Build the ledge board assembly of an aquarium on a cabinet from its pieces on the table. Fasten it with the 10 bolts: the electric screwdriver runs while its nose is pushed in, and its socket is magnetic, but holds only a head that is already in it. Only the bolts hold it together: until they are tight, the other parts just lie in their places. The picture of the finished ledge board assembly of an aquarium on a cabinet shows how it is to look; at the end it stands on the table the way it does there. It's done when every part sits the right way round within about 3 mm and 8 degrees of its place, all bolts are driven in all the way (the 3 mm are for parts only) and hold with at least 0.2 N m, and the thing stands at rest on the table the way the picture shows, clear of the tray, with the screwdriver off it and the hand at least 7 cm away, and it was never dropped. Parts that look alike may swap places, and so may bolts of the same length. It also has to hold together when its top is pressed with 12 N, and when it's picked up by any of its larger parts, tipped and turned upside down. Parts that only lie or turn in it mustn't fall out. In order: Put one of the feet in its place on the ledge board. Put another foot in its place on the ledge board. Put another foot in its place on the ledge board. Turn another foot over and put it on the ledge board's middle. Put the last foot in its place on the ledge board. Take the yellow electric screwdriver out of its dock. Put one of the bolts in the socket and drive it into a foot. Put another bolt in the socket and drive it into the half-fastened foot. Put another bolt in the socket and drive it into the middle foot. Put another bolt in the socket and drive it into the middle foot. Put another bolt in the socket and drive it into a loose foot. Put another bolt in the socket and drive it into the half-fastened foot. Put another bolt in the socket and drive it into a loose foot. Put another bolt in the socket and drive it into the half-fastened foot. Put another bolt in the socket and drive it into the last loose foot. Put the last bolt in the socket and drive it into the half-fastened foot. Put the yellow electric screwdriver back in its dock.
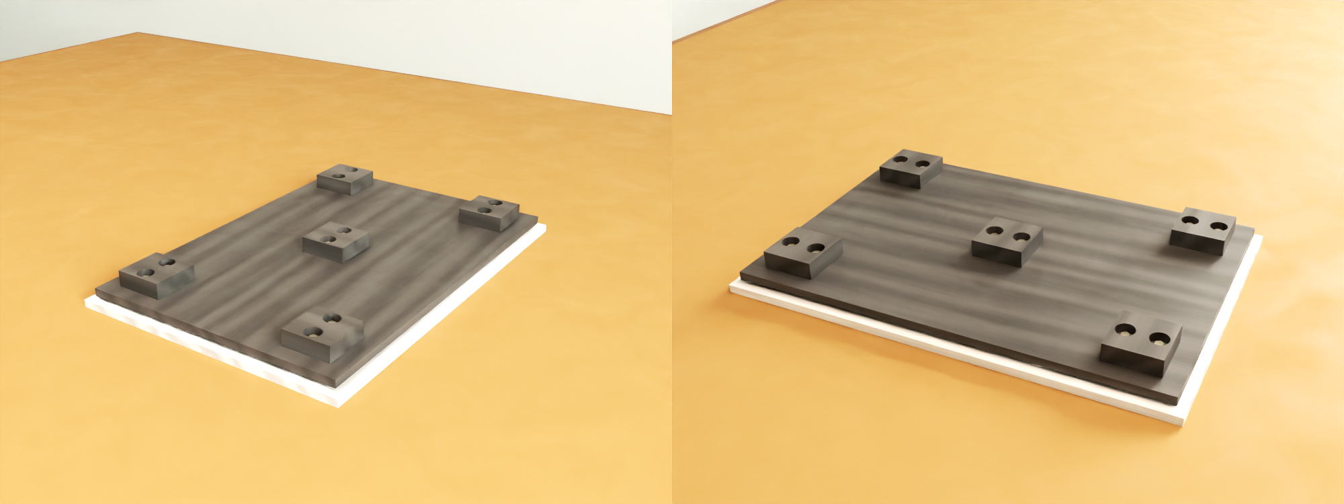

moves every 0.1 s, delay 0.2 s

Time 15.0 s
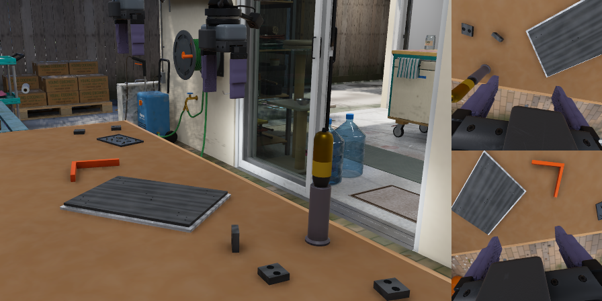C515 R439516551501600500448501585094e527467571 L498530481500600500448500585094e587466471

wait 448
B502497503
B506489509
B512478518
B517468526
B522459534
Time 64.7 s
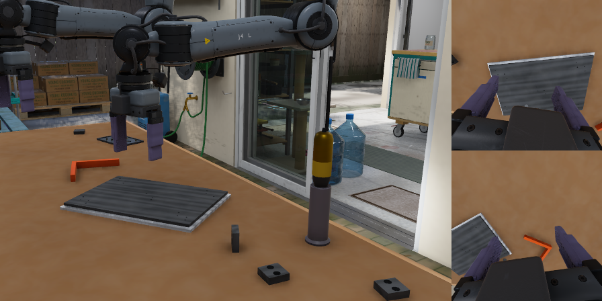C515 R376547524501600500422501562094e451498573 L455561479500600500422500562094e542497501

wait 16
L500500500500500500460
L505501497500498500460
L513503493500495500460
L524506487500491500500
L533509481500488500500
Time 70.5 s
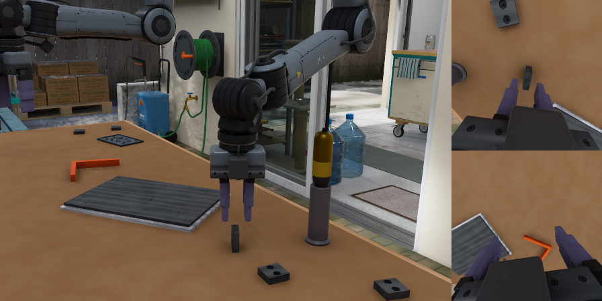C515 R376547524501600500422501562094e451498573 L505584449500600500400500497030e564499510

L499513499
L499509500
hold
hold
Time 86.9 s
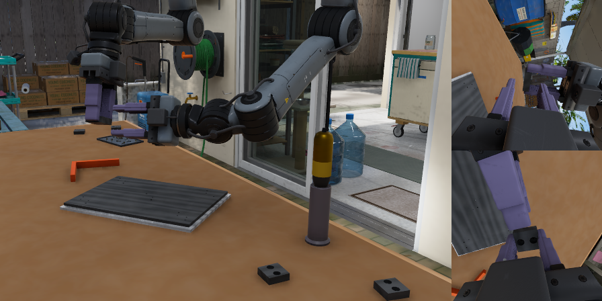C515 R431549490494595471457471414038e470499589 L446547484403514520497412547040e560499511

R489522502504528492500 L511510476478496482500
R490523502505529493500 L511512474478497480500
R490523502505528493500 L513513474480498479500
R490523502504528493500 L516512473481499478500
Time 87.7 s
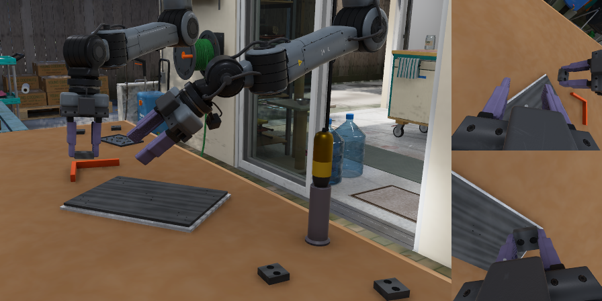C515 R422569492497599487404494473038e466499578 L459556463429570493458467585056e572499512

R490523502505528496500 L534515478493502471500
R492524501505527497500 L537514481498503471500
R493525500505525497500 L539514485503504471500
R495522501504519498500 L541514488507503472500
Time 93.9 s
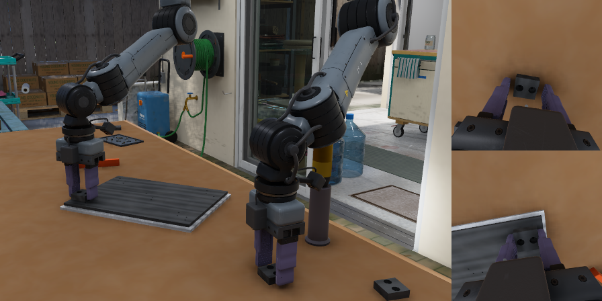C515 R419593500501600499407501537038e466498566 L519596422500600500458500591056e566496482

hold
R501503501
R501503500
R502503500
R503503501
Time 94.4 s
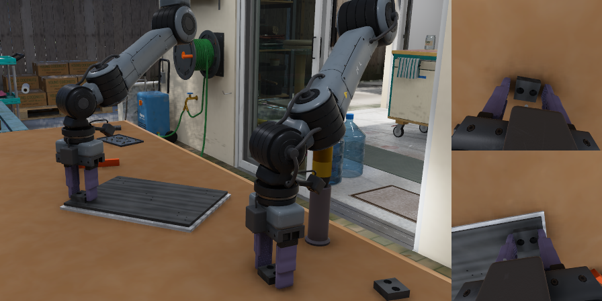C515 R419593500501600499407501537038e466498566 L519596422500600500458500591056e567496482

R504503502
R504503503
R503504502
R502505501
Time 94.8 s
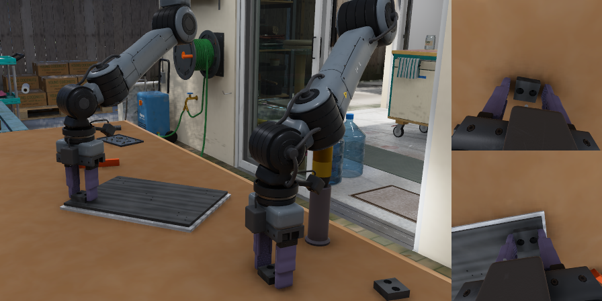C515 R419593500500600499407500537038e466498567 L519596422500600500458500591056e567496482

L501500500500500500460
L501500500500500500460
L500500500500500500460
hold
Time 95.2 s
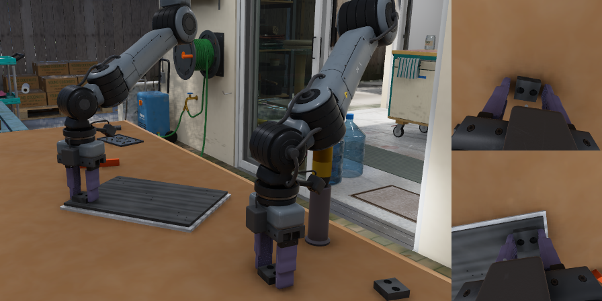C515 R420593500501600499407501537038e466498566 L519596422500600500458500591056e567496482

L500500500500500500460
R500503501 L500500500500500500490
L500500500500500500490
L500500500500500500490
hold
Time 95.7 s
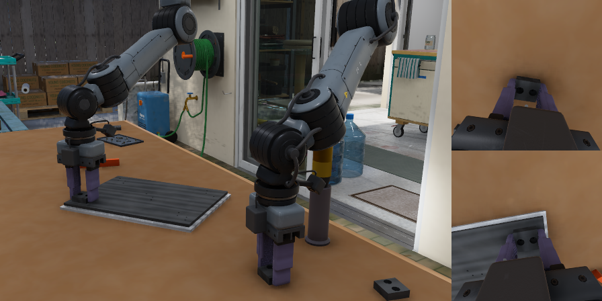C515 R420593500501600499407501537038e466498566 L519596422500600500458500591038e566496482

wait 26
R500503501501500500515
R500503501501500500514
hold
R500503501500500500500
hold
hold
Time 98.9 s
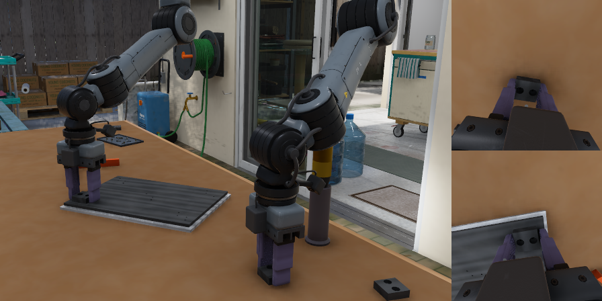C515 R420594500501600500407501537053e466498566 L519596422500600500458500591038e566496482

R501498500 L501496501
R501493499 L501488501
R500485500 L500477501500498500500
R499478500 L498465499500495500500
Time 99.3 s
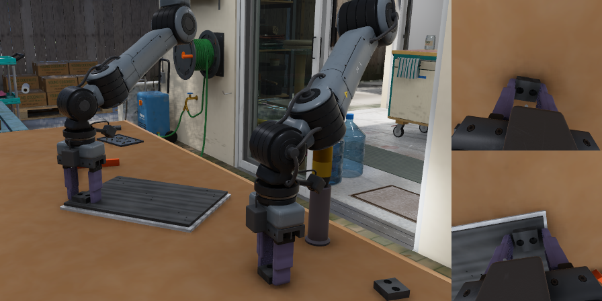C515 R420593500501600500407501537052e466498567 L520595422500600500458500591038e568496483

R499479501 L491467507500491500500
R500484500 L479479521500487500500
R500490500 L469491533501485499500
L465498537501485499500
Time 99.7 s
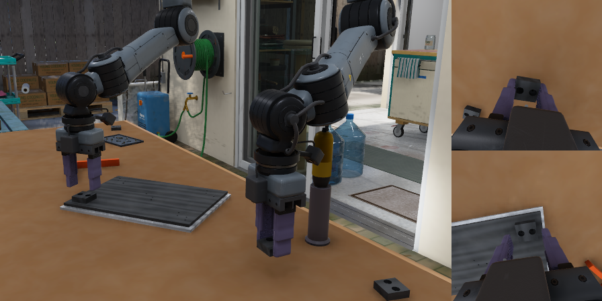C515 R420584500501600500407501537052e467499571 L515581426500600500446500584038e567498492

L464499536500485500500
R501500500 L464500536500486500500
L463501536500486501500
L463501535500486501500
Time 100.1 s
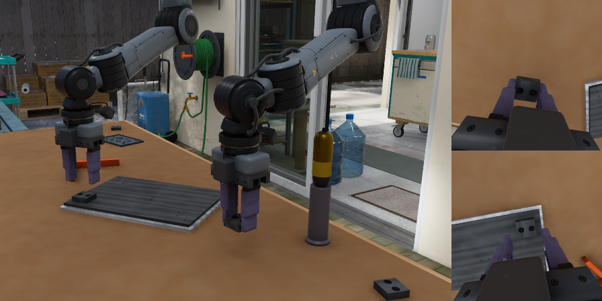C515 R420583500501600500407501537052e467499571 L502580441501600500430500572038e564499499

L465501536500486500500
L466501537500486500500
L468504535500486500500
L470511530500487500500
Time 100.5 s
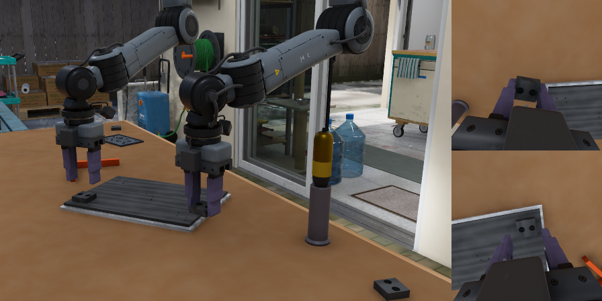C515 R420583500501600500407501537052e467499571 L486580457500600500416500555038e559499503

L479516520500489500500
L490517510500493501500
L498513504500497501500
L500506501500499500500
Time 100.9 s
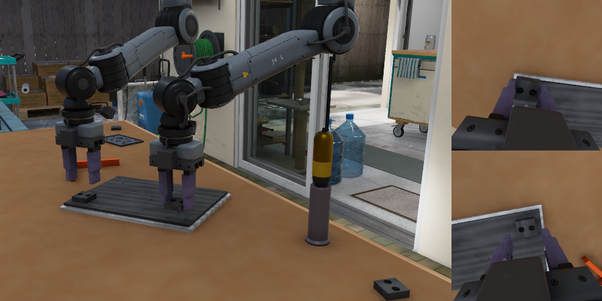C515 R420583500501600500407501537052e467499571 L475586469500600500408500538038e552499503

hold
hold
hold
hold
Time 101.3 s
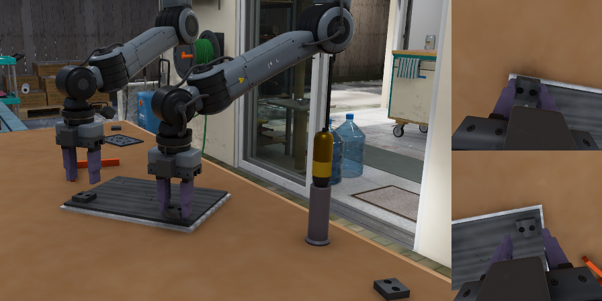C515 R420583500501600500407501537052e467499571 L475588469500600500407500537038e551499503

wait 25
L501500501
L502501506
L503504511
L505506515
L505507516500501500500
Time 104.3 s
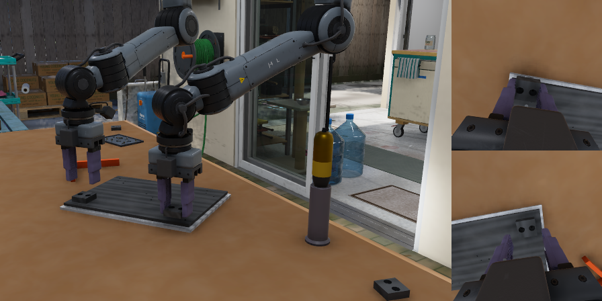C515 R420583500501600500407501537052e467499571 L476589471500600500407500537038e552499504

L503507512
L501506506
L501504503
L501503502
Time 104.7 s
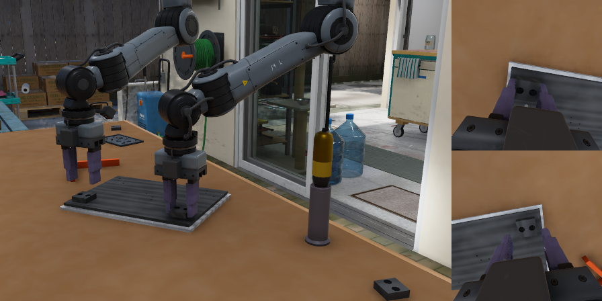C515 R420583500501600500407501537052e467499571 L477592477500600500407500538038e553499506

L500502501
L499503501
L499502500
L499502499500500500500
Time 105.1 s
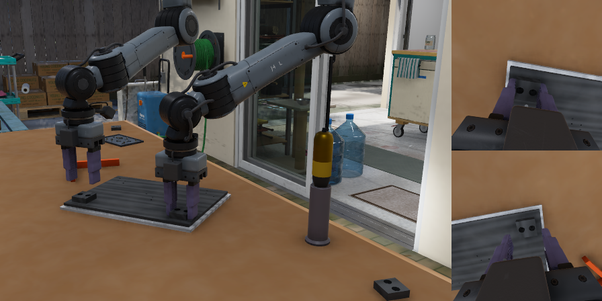C515 R420583500501600500407501537052e467499571 L477593477500600500407500538038e553499506

L500501499
L501501499
L502501500
L502502500
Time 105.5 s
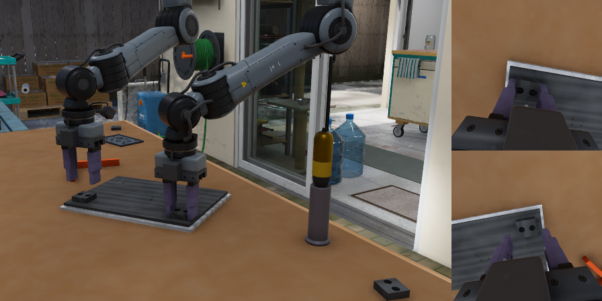C515 R420583500501600500407501537052e467499571 L477593477500600500407500538038e553499506

L501503500
hold
hold
hold
R500500500
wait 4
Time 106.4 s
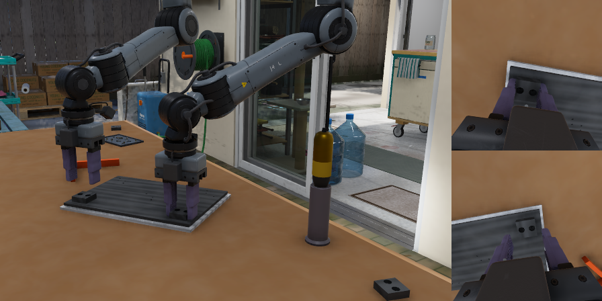C515 R420583500501600500407501537052e467499571 L477593477500600500407500538038e553499506

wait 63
L501504500500500500514
hold
hold
hold
L497503501
hold
L497501501
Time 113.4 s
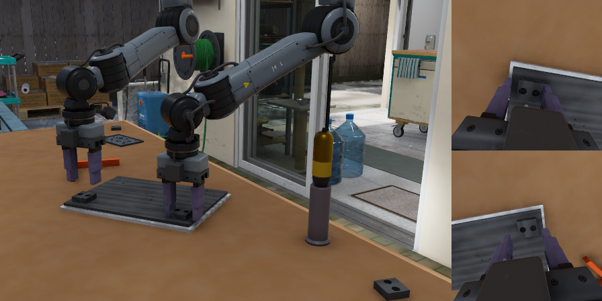C515 R420583500501600500407501537052e467499571 L478593477500600500407500537050e554499506

L497493501
L498483501500498500504
L502470499500492500500
L506465494500486499500
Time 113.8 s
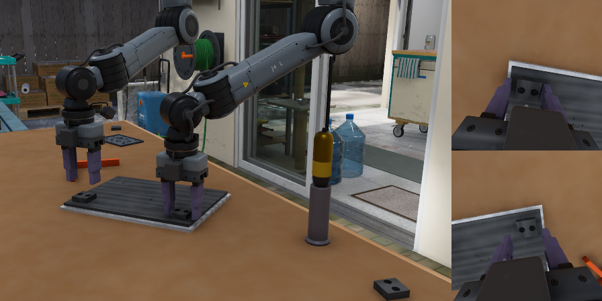C515 R419583500501600500407501537052e467499571 L477591477500600500407500537052e555499507

L513478480500480499500
L522493467500475500500
L529499461500473500500
L532500461500473500500
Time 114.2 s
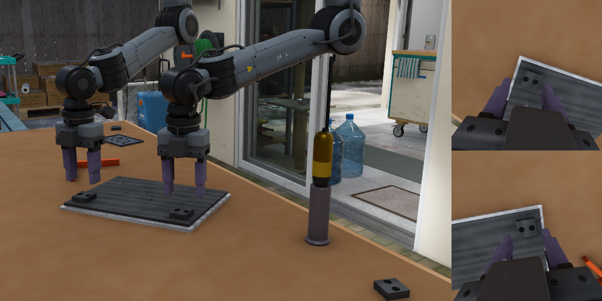C515 R420583500501600500407501537052e467499571 L482579471500600500401500513055e559499509

L531500461500473500500
L531500460500474500500
L531500460499474499500
L532501461499473499500
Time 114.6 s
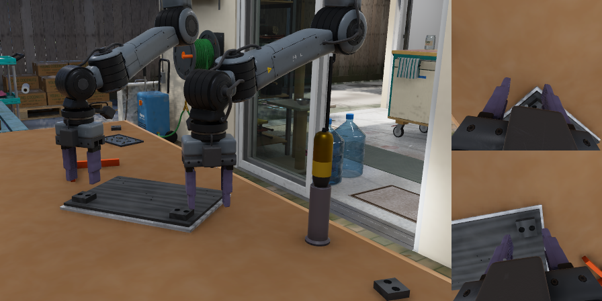C515 R420583500501600500407501537052e467499571 L495579454500600501404500471055e559499511

L535500463500473500500
L539499466500473500500
L543499469499473499500
L545500472499473499500
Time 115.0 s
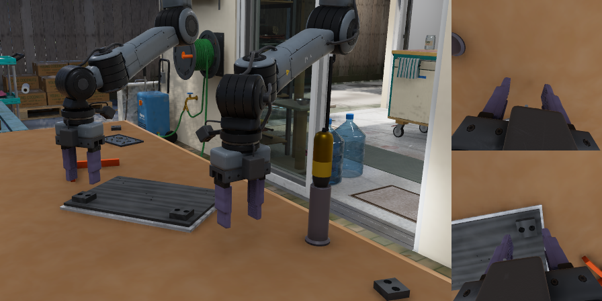C515 R420583500501600500407501537052e467499571 L513579435500600501428500431055e555499509

L547500477500473500500
L549500480500474500500e501500496
L548499481499474499500
L546499481500474499500
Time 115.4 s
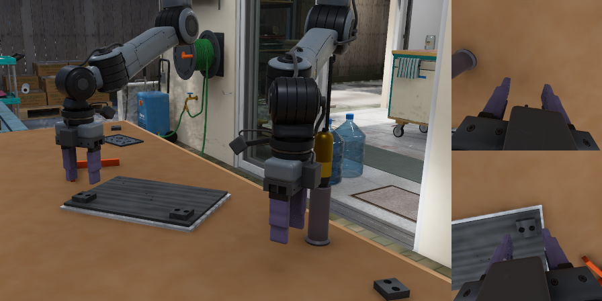C515 R420583500501600500407501537052e467499571 L533579424500600501462500407055e554499506

L545500482500474500500
L545500482500474500500
L543504485500475499500
L536508488499478499500
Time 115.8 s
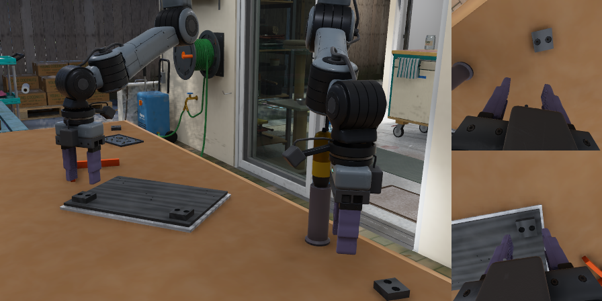C515 R420583500501600500407501537052e467499571 L551579417500600500497500400055e553499500

L521513493499485500500
L508515497500492500500
L502510499
hold
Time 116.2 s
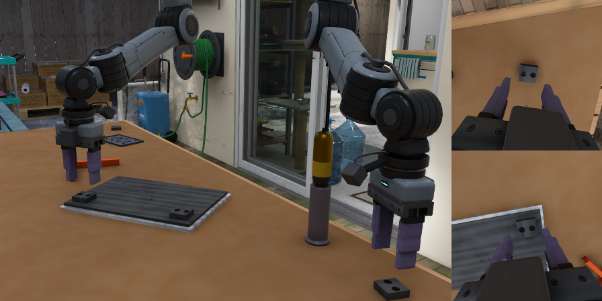C515 R420583500501600500407501537052e467499571 L564584412499600500526500404055e551498493

L500500501
hold
hold
hold
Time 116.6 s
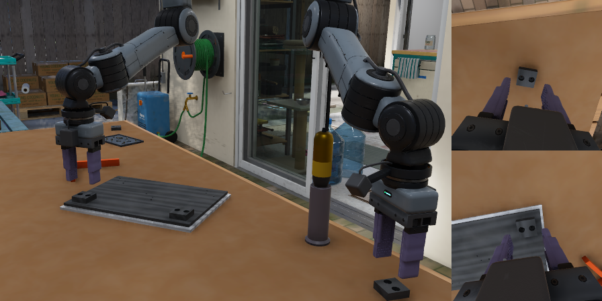C515 R420583500501600500407501537052e467499571 L564585412500600500526500404055e551498493

hold
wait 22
L500503500
L500510500
L500515500
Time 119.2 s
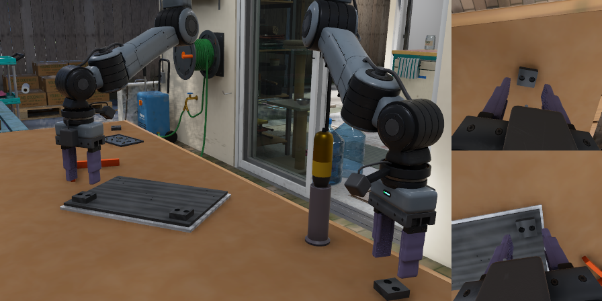C515 R420583500501600500407501537052e467499571 L564586412500600500526500404055e551498493

L500517500
L500517500
L500515500
L500511500
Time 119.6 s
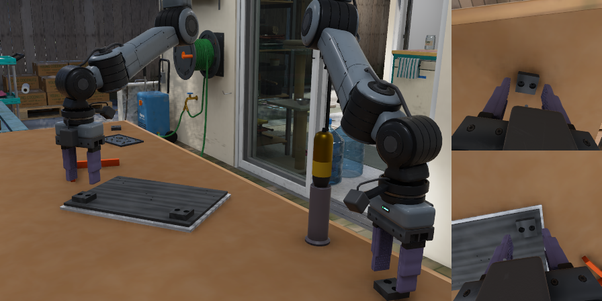C515 R420583500501600500407501537052e467499571 L564594412500600500526500404055e550497489

hold
hold
L500500500500500500460
L500500500500500500460
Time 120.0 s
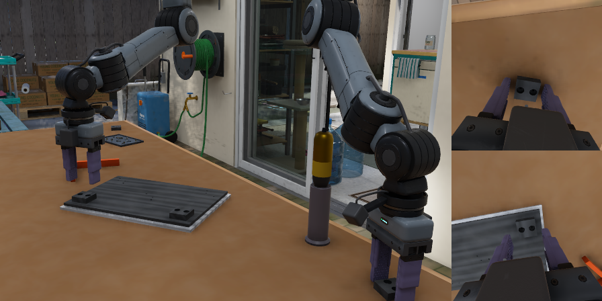C515 R420583500501600500407501537052e467499571 L564596412500600500526500404055e550497488

L500500500500500500460
L500500500
L500500500500500500460
L500500500500500500490
L500500500500500500490
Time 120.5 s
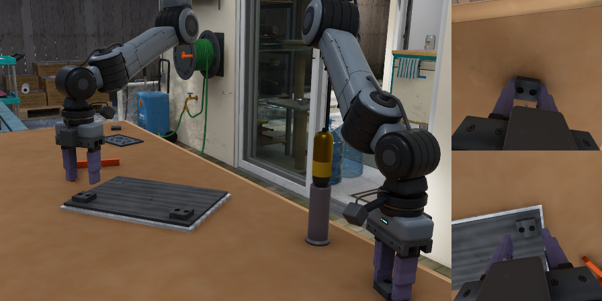C515 R420583500501600500407501537052e467499571 L564596412500600500526500404037e550497488

L500500500500500500490
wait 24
L500494500
L501486500
L501475501500504500500
L498464501500509500500
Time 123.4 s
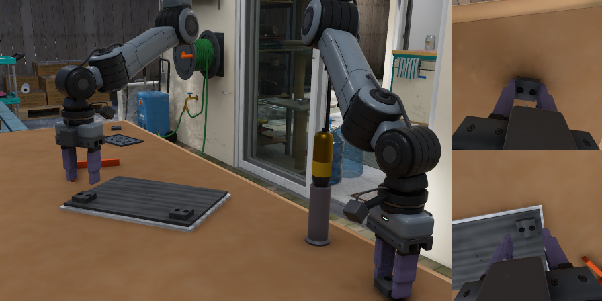C515 R420583500501600500407501537052e467499571 L564591412500600500526500403037e550497490

L485468505500516500500
L469480511501522500500
L458492516501524500500
L454498517500523500500
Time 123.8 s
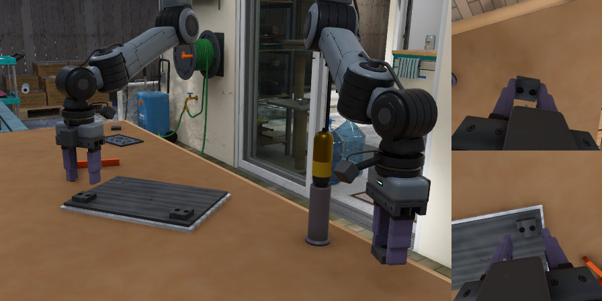C515 R420583500501600500407501537052e467499571 L558580415500600500504500400037e553499499

L453499516500522500500e504501515
L453499515500522500500
L453500514500522500500
L452501515501522501500
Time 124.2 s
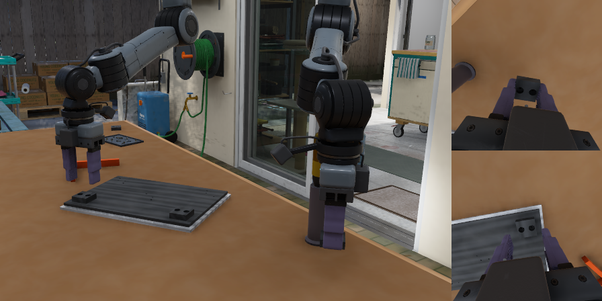C515 R420583500501600500407501537052e467499571 L535579423501600500465500406037e555499505

L452501516501522501500
L452500518500522500500
L460499527500522500500
L472499538500522501500
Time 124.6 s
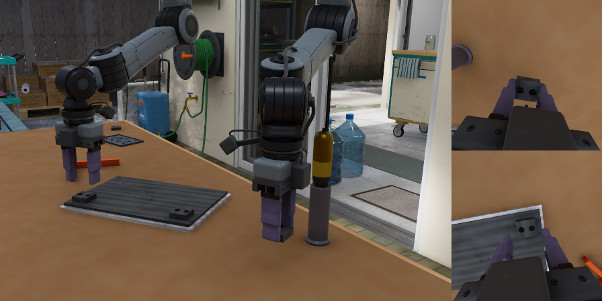C515 R420583500501600500407501537052e467499571 L513579431501600500435501424037e554499505

L480500546501522501500
L484501550501522500500
L484501550500522500500
L483501550500522500500
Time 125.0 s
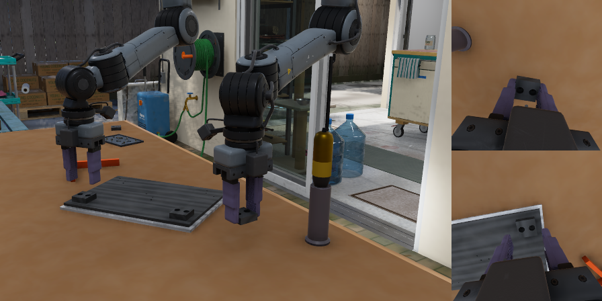C515 R420583500501600500407501537052e467499571 L505579452501600500413501450037e561499514

L484501549501522500500
L485502547501521500500
L485501547500521501500
L484500548500522501500
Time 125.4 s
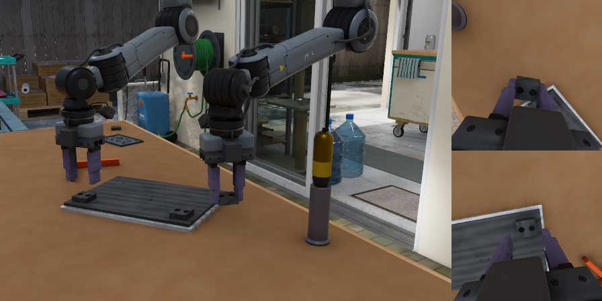C515 R420583500501600500407501537052e467499571 L498580473501600500402501482037e569498518

L484500547501522500500
L484500546501522500500e505501490
L485505545501521500500
L488512542501520500500
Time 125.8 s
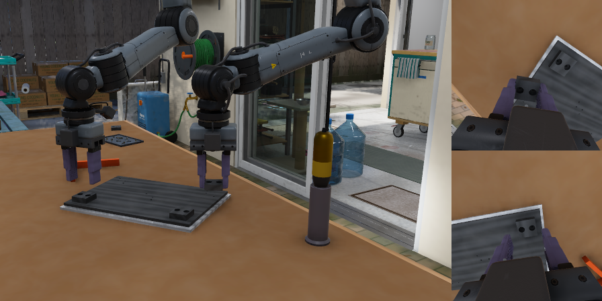C515 R420583500501600500407501537052e467499571 L492580492501600500401501512037e574498515

L491516529501516500500
L495517512500510500500
L498512502500505501500
L499504500
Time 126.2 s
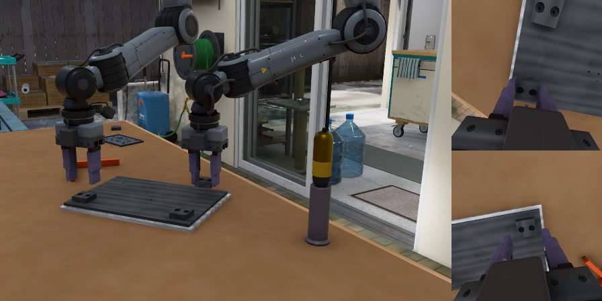C515 R420583500501600500407501537052e467499571 L488587505501600500407501536037e570499513

hold
hold
hold
hold
hold
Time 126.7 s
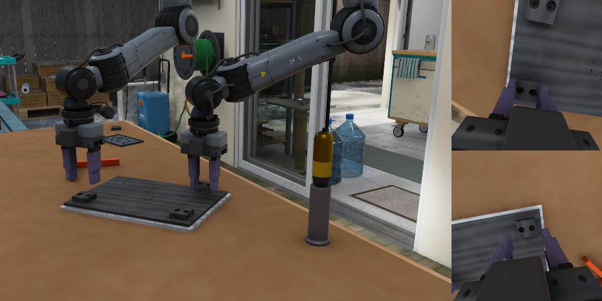C515 R420583500501600500407501537052e467499571 L488587505500600500407500537037e570499514

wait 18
L502502504
L505504510
L506506514
L506507514
L505508510500500499500
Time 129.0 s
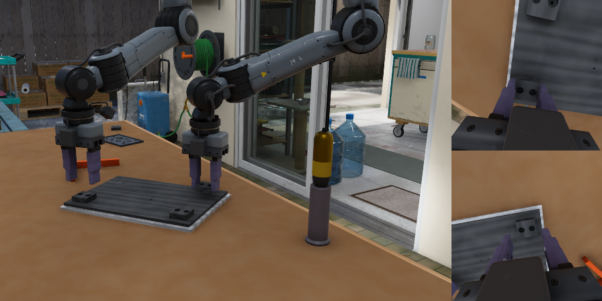C515 R420583500501600500407501537052e467499571 L489589508500600500407500537037e571499515

L503508505
L501505501
L501502501
L501501501
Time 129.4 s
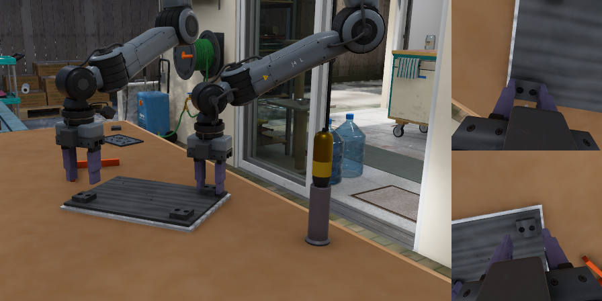C515 R420583500501600500407501537052e467499571 L491592511501600500407501537037e571499515

L500501502
L499500501
L499500500
L500500499
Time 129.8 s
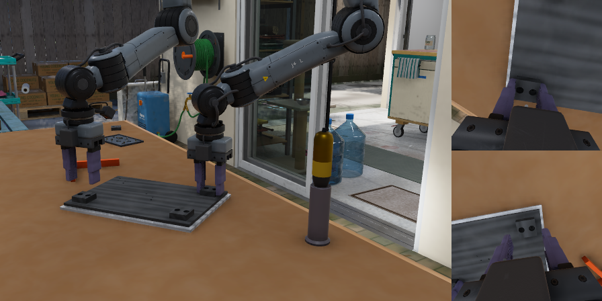C515 R420583500501600500407501537052e467499571 L491592511501600500407501537037e571499515

L501501499
L502501499
L502501500
L501502500
